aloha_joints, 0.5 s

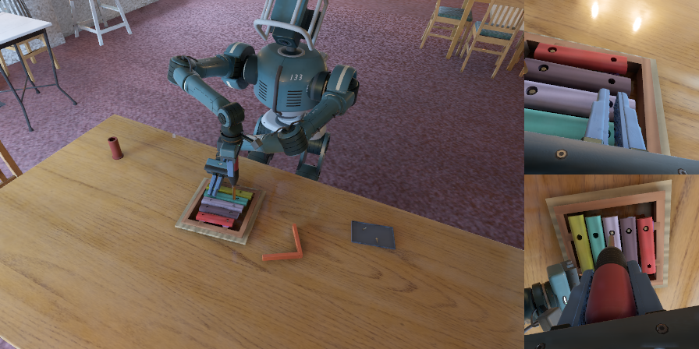R joints 107 11 -100 79 -72 87 -39, 482 -3 981, -1 -2 -100, 97 26 -1, 35. L joints 81 -12 -117 88 26 -95 -57, 481 -94 825, 87 12 -48, 14 -99 0, 8. Torso joints 339. Base. Camera 1203 427 1718, -67 -30 -67, -43 90 3
[1.411, -0.210, -2.050, 1.529, 0.458, -1.657, -1.002, 0.07, 1.870, 0.184, -1.752, 1.382, -1.262, 1.521, -0.674, 0.32, 0.339, 0.000, 0.000, 0.000]

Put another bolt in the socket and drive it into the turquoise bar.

[1.429, -0.089, -1.969, 1.797, 0.462, -1.812, -0.844, 0.08, 1.886, 0.184, -1.740, 1.373, -1.251, 1.540, -0.678, 0.00, 0.339, 0.000, 0.000, 0.000]
